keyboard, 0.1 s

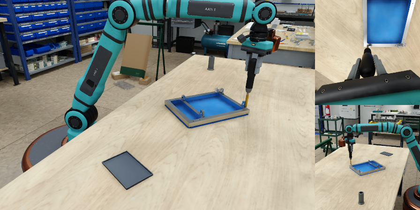R 397 313 971, 0 100 0, -59 0 81, 35. Base. Camera 518, 0 44 90, 100 0 0

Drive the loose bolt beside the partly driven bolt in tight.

> x35
